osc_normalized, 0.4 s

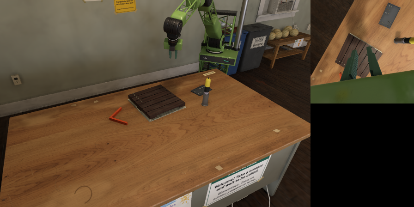R 940 -158 319, -34 -7 -94, -16 99 -2, 25. Base. Camera 2251 253 876, -77 -32 -56, -38 93 -1

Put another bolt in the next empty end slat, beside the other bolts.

[-0.438, 0.326, -0.082, -0.124, 0.374, 0.464, 0.45, 0.000, 0.000, 0.000]
